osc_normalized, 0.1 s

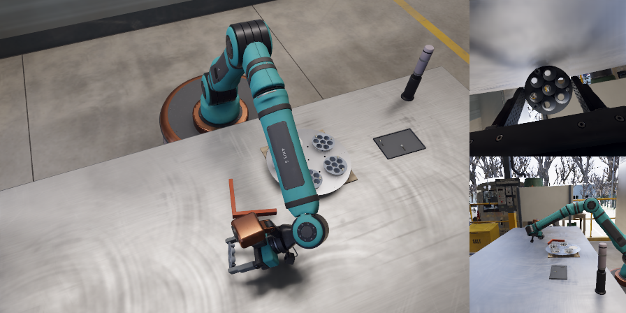R 915 72 40, 10 -88 -46, 99 11 0, 74. Base. Camera 1384 87 1046, -63 -1 -78, -2 100 0

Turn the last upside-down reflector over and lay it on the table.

[-0.003, 0.032, -0.005, 0.027, 0.000, -0.006, -0.31, 0.000, 0.000, 0.000]
